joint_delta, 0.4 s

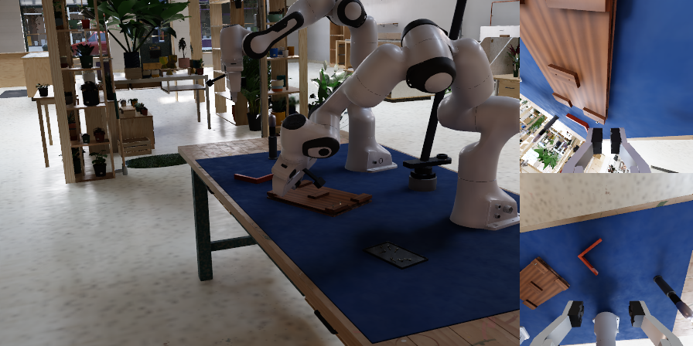R joints 0 -1 -10 120 0 61 0, 591 -454 330, 0 0 -100, -17 -99 0, 50. L joints -34 47 58 126 -11 29 -33, 533 60 99, -21 -50 -84, 80 40 -44, 8. Camera 1180 1678 610, -30 -92 -26, -95 32 -3

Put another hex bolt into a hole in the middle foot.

R500500500500499500501500 L450447462486587607648503
